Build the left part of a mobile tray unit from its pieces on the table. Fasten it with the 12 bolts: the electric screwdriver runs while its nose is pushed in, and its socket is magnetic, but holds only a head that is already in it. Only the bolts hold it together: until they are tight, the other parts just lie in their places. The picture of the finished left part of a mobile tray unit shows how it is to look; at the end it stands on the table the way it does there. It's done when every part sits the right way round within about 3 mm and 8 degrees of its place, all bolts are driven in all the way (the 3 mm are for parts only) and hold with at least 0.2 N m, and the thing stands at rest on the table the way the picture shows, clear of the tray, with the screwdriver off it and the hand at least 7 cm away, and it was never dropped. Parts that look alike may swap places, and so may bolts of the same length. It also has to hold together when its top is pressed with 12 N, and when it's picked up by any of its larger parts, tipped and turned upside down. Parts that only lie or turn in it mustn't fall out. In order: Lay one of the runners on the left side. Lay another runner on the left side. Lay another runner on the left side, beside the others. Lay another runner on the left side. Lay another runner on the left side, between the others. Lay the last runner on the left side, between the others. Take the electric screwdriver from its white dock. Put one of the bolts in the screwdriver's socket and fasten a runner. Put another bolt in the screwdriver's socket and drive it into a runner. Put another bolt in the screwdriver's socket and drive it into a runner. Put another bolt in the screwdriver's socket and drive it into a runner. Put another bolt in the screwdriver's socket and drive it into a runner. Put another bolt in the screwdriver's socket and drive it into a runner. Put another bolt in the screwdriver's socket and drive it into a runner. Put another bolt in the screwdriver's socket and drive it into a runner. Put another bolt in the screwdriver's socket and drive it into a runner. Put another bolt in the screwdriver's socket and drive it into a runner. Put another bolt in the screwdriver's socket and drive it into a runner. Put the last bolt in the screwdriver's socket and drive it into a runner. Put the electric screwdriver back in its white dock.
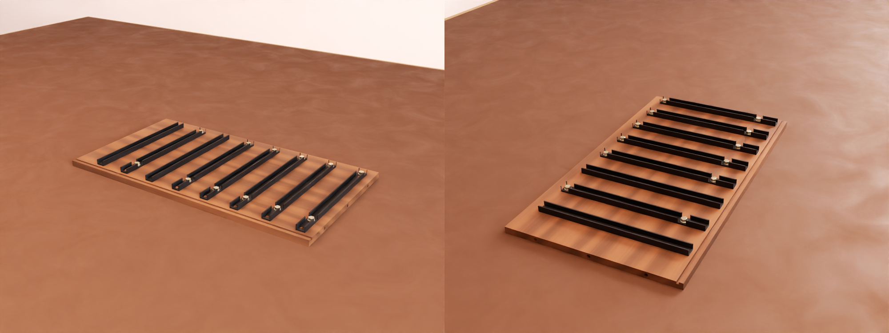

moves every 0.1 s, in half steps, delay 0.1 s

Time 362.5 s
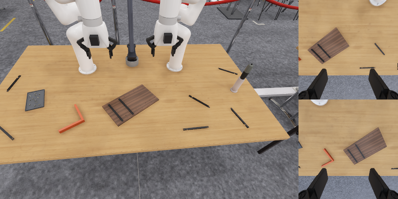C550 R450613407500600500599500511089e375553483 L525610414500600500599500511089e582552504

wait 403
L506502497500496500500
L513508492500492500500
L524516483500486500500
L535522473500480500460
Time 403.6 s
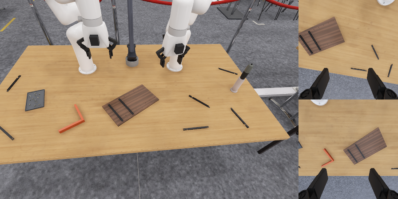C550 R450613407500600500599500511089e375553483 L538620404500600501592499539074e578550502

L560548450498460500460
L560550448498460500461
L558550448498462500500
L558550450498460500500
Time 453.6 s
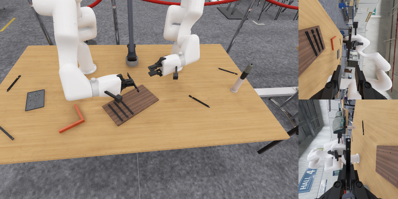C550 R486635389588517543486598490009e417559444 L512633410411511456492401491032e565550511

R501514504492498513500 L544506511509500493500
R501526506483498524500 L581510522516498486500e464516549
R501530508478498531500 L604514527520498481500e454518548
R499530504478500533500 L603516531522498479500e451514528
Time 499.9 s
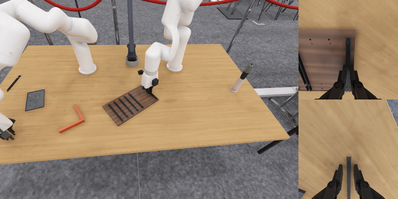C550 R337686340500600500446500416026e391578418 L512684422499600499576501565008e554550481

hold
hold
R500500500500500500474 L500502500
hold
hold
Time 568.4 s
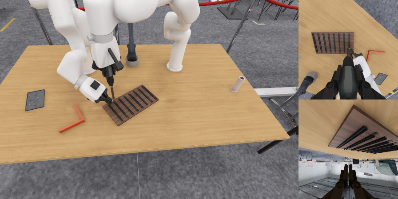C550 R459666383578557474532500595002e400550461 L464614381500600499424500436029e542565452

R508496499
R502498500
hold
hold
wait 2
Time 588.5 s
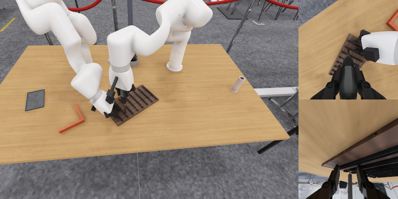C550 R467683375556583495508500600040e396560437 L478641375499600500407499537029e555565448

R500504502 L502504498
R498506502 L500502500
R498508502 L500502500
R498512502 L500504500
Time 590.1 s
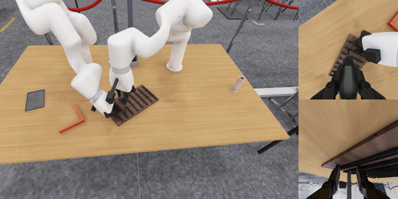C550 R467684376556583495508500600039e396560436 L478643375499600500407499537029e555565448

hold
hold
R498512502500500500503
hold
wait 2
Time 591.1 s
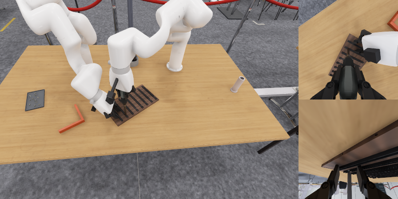C550 R467684375556583496508500600042e397560437 L478643375499600500407499537029e555565448

R499512504500500500500
hold
L502504502
L502512504
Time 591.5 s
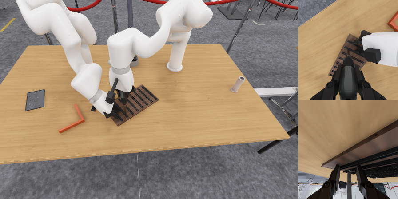C550 R467684375556583495508500600039e396561436 L478643375499600500407499537029e555565448

R501512504500500500504 L502514504
L504514503
L504516503
hold
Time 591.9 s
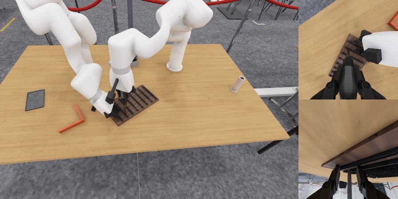C550 R467684375556583495508500600042e396561436 L478644375499600499407499537029e556565448

R499508504502500502493 L504514501
hold
hold
R499508504500500500500
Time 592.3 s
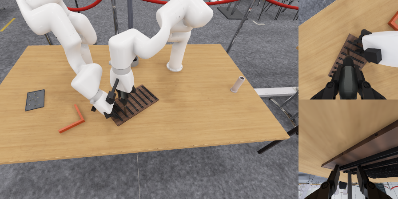C550 R467684375556583496508500600042e397560437 L478644375499600499407499537029e556565448

R499508504500500500490
R499510504500500500504 L502514504
R498510502500500500505
R498510500
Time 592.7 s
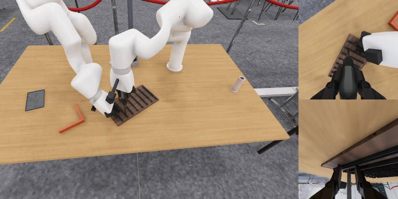C550 R467683376556583496508500600032e396560437 L478644375499600499407499537029e556565448

L504512501
R499512504
L504514501
L504514503
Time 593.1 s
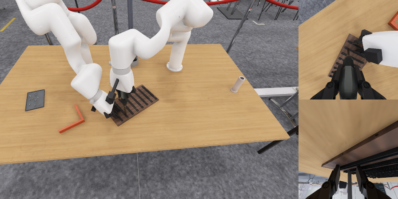C550 R467684375556583495508501600040e396561436 L478644375499600499407499537029e556565448

R499508504502502502497 L504514503
R499508504502502502508
R499508504500500500500 L504514501
hold
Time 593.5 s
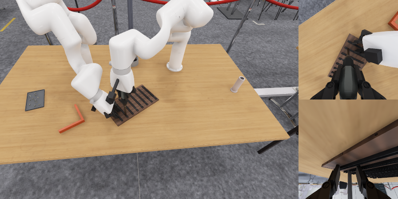C550 R467684375556583495508500600039e396560437 L479645375498600499407499537029e556565448

hold
hold
hold
hold
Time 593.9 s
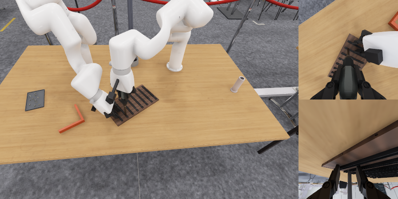C550 R467684375556583495508501600039e396561436 L478645375498600499407499537029e556565448

hold
hold
hold
hold
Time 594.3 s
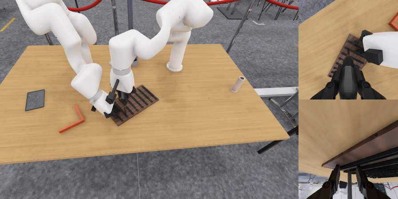C550 R467684375556583495508501600039e396561436 L479645375499600499407499537029e556565448

hold
hold
hold
hold
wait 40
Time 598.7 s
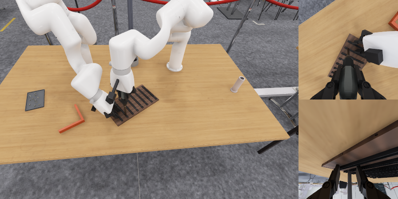C550 R467684375556583495508501600039e396561436 L479645375499600499407499537029e556565448

hold
hold
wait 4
L502510502
L502502500
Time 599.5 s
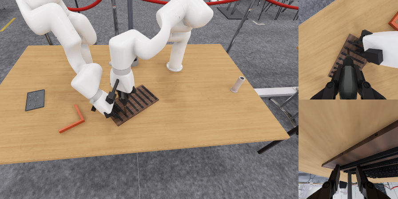C550 R467684375556583495508501600039e396561436 L479645375499600499407499537029e556565448

L502496500
L502484498
L502470498502498498500
R499506504 L498452498500494498500
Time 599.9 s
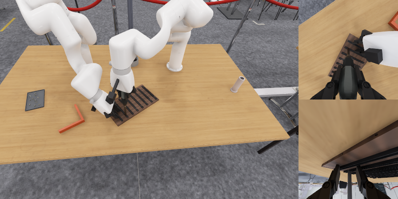C550 R467684375556583495508501600039e396561436 L479642375499600500407499536029e556565448

R499502504 L492450501500490500500
R499494504 L490458503500482500500
R496482502 L488456502500474500500
R488470500496496502500 L485460506500470500500
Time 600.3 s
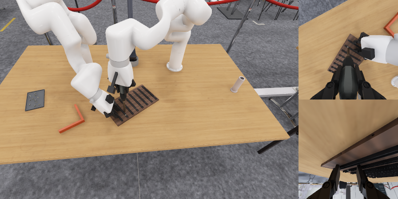C550 R466682376556583495508500600039e397559438 L477633375499600500403499524029e554564450

R474464501493490505500 L485466506500466500500
R456466504487484506500 L487470506500462500500
R440472506483480508471 L485470506502462500500
R428480505481474508500 L483468508500464498500
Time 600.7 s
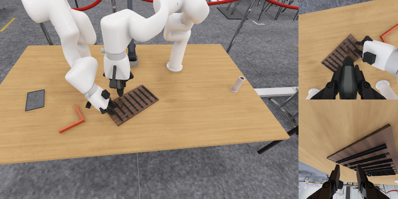C550 R458675377553585493498509600039e398554449 L474626377499600500400499498029e551563451

R420484504477472511500 L483468508500464498500
R412488505477470513500 L481468508500464500500
R415488511477470513500 L483466506500462500500
R410490507479470513500 L483470508500462500500
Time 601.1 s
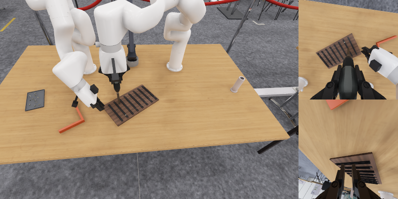C550 R440672378547588489476525594010e400550460 L470620378500600500404500471029e547564452

R414490509479468513500 L481472510500464500500
R416490505480470515500 L483474508500466500500
R416490507480470515500 L483476506500466500500
R418494508482468514500 L487482506500472500500
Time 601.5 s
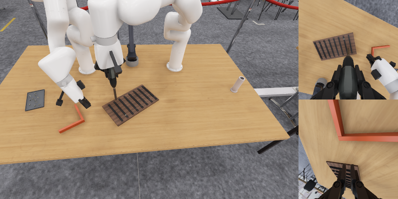C550 R423670380541590486453535581010e403549468 L467614380500600500415500448029e544565452

R414498507482468514500 L488492503500478500500e493506493
R418498504482468516500 L494500501500488500500
R412494503482470516500 L496504501500494500500
R418494502484470516500 L498502500
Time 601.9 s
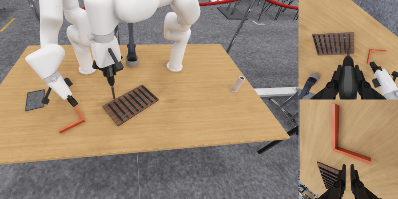C550 R405669381535592482431538562010e403549471 L465614380500600500421500439029e543565452

R416500505484468516500 L500502502500498500500
R418502506484468518500
R414504507484468518500
R418506506486468518500
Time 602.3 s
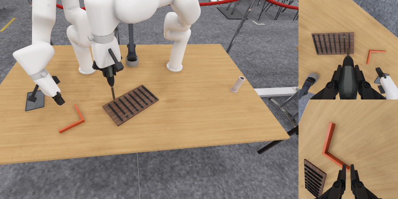C550 R387669382528594478415534539010e401549471 L465614381500600500422500438029e543565452

R418506504486470518500
R418506504486468518500
R412506507488468520500
R412506505488468520500
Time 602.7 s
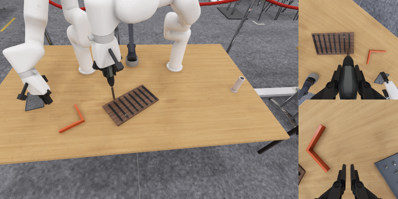C550 R368671383521594474404525515010e397549469 L465614381500600500422500438029e543565452

R418506504488468520500
R414508507488468520500
R422508504490468519500
R422512506492470519500
